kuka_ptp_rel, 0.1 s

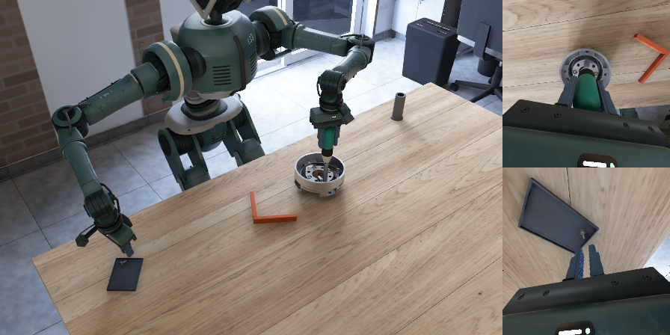R joints -25 80 13 82 -85 81 68, 321 -561 40, -4 22 -97, -99 -16 0, 12. L joints 89 25 -83 94 -91 97 43, 467 76 191, 0 1 -100, -42 -91 -1, 35. Torso joints 352. Base. Camera 1354 -945 1130, -61 50 -61, 64 77 -2

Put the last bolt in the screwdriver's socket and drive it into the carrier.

R: PTP_REL {A1 1.52, A2 0.53, A3 -2.23, A4 -0.56, A5 0.53, A6 -0.36, A7 -1.58}
L: GRIP(15.2)
